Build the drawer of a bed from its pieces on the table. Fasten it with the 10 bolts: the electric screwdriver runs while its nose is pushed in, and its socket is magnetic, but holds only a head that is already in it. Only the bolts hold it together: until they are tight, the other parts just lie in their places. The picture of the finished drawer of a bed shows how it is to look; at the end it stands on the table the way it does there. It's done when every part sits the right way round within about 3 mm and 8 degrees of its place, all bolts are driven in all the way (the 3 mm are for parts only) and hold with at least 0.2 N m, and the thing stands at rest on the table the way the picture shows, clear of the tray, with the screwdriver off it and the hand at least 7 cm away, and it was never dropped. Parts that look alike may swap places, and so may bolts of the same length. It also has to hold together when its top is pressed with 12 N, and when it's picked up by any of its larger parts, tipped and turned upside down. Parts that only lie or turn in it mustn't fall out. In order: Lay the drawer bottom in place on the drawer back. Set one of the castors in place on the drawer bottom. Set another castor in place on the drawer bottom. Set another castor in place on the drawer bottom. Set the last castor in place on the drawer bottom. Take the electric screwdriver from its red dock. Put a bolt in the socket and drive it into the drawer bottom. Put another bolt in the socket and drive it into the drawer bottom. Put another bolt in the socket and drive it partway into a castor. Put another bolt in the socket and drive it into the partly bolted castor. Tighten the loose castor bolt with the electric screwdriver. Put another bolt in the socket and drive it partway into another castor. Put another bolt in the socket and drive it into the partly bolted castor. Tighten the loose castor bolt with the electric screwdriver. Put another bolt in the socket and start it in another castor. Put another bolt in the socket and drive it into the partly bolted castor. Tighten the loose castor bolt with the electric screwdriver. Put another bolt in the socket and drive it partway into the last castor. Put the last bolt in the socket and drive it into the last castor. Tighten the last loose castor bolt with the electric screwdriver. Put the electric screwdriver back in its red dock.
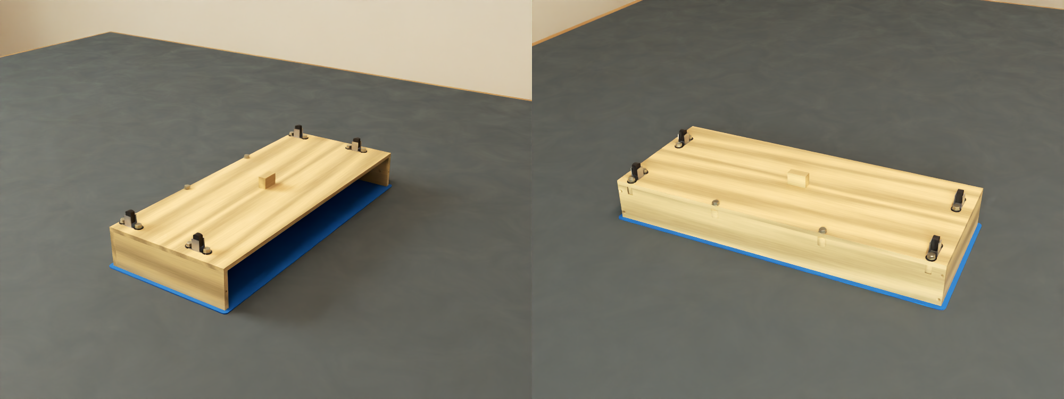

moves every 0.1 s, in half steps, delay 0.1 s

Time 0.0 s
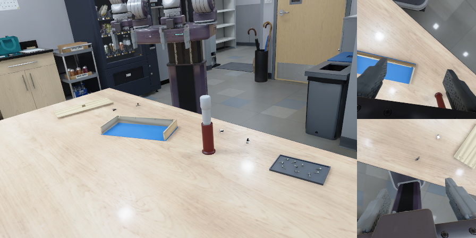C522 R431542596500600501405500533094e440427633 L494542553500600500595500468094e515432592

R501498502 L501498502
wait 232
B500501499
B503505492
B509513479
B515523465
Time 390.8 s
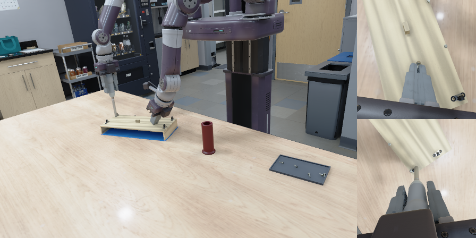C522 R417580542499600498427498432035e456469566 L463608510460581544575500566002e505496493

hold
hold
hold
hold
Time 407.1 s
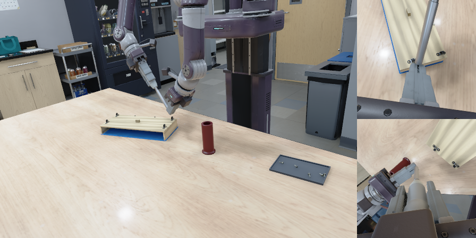C522 R468566509543577452488557581035e466460558 L483592493457576548574500567002e519480475

R500498500498498504500
R500498500480468524500
R501496498469446538500
R501496498465438541500
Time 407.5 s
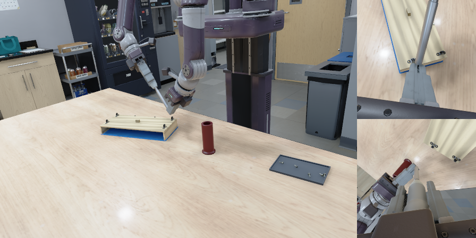C522 R468566509543576452489558581035e466460558 L483592493457576548574500567002e519480475

R501498498465438541500
R501498498463440540500
R501496498465440541500
R503496499465438541500
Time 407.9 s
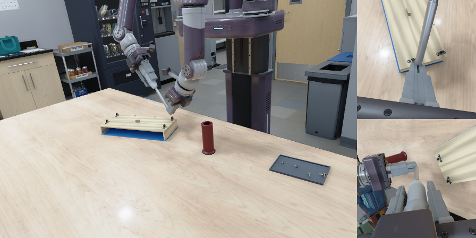C522 R468566508543576452438564546035e468461559 L483592493457576548574500567001e519480475

R503496499469448534500
R503496499483474518500
R500496500495494506500
R500498500 L501498503
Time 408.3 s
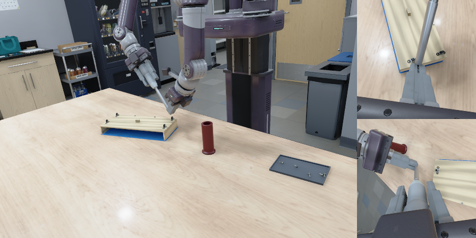C522 R468566508543577452415552507035e469462560 L483592493457576548574500567001e520480475

hold
hold
hold
hold
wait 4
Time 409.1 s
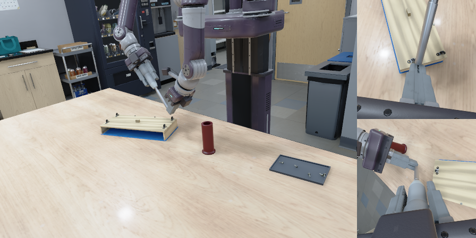C522 R468566508543577453415552507035e469462560 L483592493457576548574500567001e519480475

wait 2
R499494502
hold
R499494502
hold
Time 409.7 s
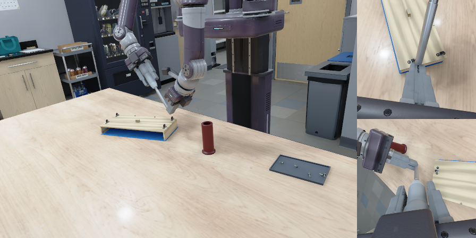C522 R468566508543577452415552507035e469462560 L483591493457576548574500567001e519480475

hold
hold
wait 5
L504500502500500500515
L504500502500500500507
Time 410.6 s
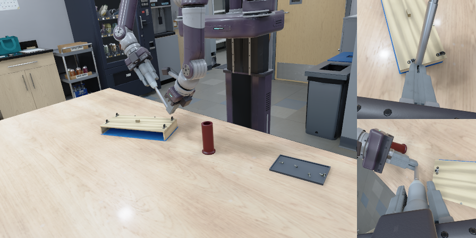C522 R468565508543577452415552507035e469462560 L483591493456576548574500567002e520480475

hold
hold
hold
hold
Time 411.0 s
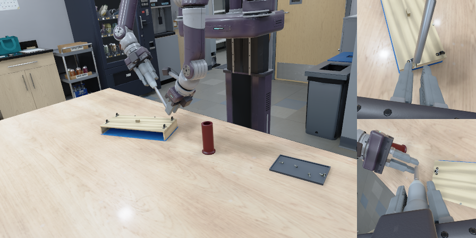C522 R468565508542577452415552507035e470461561 L483592493457576548574499567017e520480475

hold
hold
R501496503
R499492506 L506498496
R498488510 L511498490
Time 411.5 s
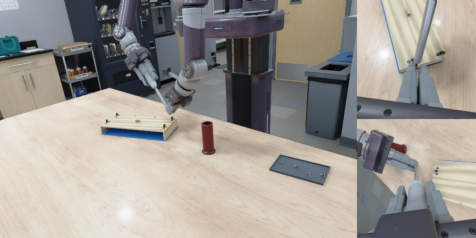C522 R468565508543577452415552507035e470461561 L483592493457576548574500567007e520480475

R495484511 L519496483
R492482512 L523494480498502499500
R488486512501500503500 L522496486495506502500
R480494510506502507500 L521498492490514507500
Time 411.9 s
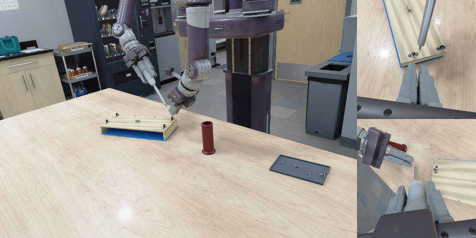C522 R466562510542577452415552507035e469459562 L486591489457576548574500567007e522480472

R467498513511504510500 L533500491482524509500
R454500518515504511500 L546504486476534513500
R441500521518506517500 L559506483473544516500
R432500523522508519500 L567506480469552519500
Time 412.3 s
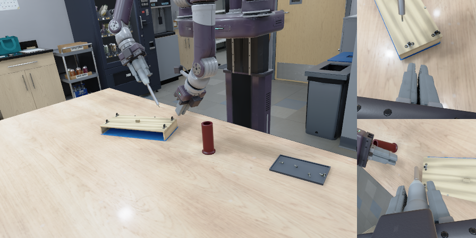C522 R459562513536583457412545512035e468457563 L493592486459579546584513552007e526478470

R427502523524508520500 L567504480471554520500
R426504525524508520500 L564502481473554516500
R430504522524508520500 L566504482473556516500
R430506522523508517500 L568506481474558519500
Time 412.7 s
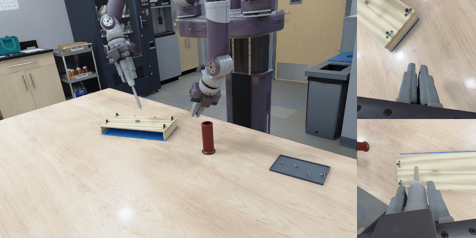C522 R443564518522593471407529524035e465455562 L507593482465583543594534511007e534476466

R425510522523508517500 L566508478475556519500
R418516524525510518500 L562508472476554518500
R421520523523510517500 L560508466475556519500
R432522519519508516500 L557506463475560519500
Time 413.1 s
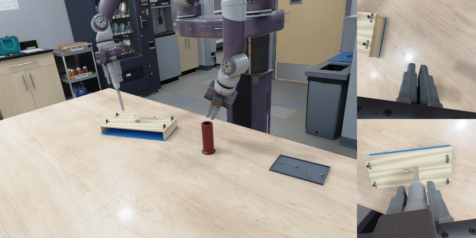C522 R426566523508599488407512534035e460459559 L522595476470586540582545465007e544476462

R449522514513506510500 L552504460476558518500
R464522510507504508500 L547506460477556516500
R481518507 L546508460476560513500
R494510504 L548508459476562509500
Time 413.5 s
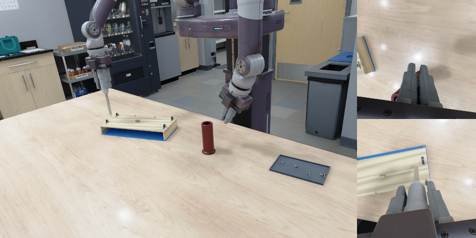C522 R414572526500600498408501539035e455467557 L533596467474589537551546427007e553477459

R499504502 L552506456475564506500
L552506456476564504500
L549506457477560502500
L548504459479560501500
